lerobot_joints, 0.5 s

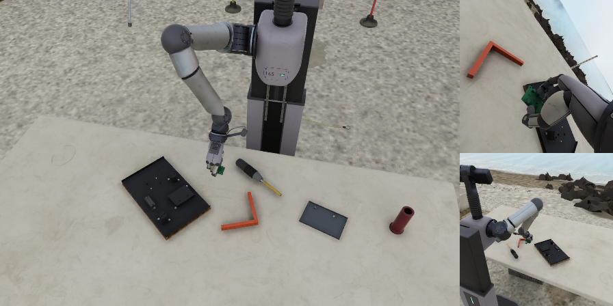R joints 124 30 14 131 20 48 -41, 415 -157 112, 0 0 -100, 99 -11 0, 17, tips 14 19 90, 14 60 91, 5 37 58, -8 34 52. Torso joints 822. Base. Camera 1183 62 1125, -64 -14 -76, -20 98 -1
{"j1.pos": 123.7, "j2.pos": 30.0, "j3.pos": 13.8, "j4.pos": 131.5, "j5.pos": 20.5, "j6.pos": 48.0, "j7.pos": -40.6, "grip.pos": 21, "thumb_x.pos": 13.5, "thumb_y.pos": 19.1, "thumb_z.pos": 90.5, "index_x.pos": 13.9, "index_y.pos": 60.3, "index_z.pos": 91.1, "middle_x.pos": 5.4, "middle_y.pos": 36.7, "middle_z.pos": 57.6, "ring_x.pos": -8.2, "ring_y.pos": 34.1, "ring_z.pos": 51.7, "t1.pos": 822.1, "forward.pos": 0.0, "left.pos": 0.0, "turn_left.pos": 0.0}

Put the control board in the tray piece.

{"j1.pos": 123.9, "j2.pos": 30.3, "j3.pos": 13.7, "j4.pos": 130.8, "j5.pos": 26.6, "j6.pos": 50.7, "j7.pos": -37.7, "grip.pos": 18, "thumb_x.pos": 13.6, "thumb_y.pos": 20.3, "thumb_z.pos": 89.8, "index_x.pos": 13.9, "index_y.pos": 57.8, "index_z.pos": 90.7, "middle_x.pos": 5.4, "middle_y.pos": 36.8, "middle_z.pos": 56.9, "ring_x.pos": -8.2, "ring_y.pos": 34.1, "ring_z.pos": 51.8, "t1.pos": 822.1, "forward.pos": 0.0, "left.pos": 0.0, "turn_left.pos": 0.0}
